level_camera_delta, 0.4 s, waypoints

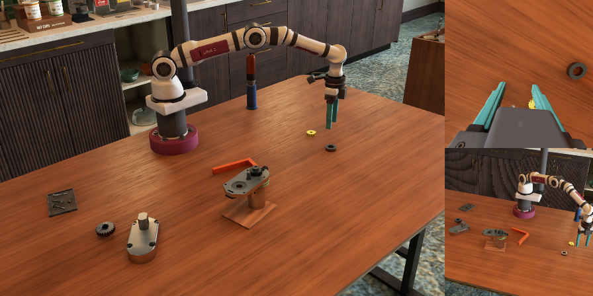R 348 695 1398, -1 100 0, -50 0 -87, 50. Camera 737, -3 49 87, 100 5 0

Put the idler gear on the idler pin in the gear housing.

R493487498
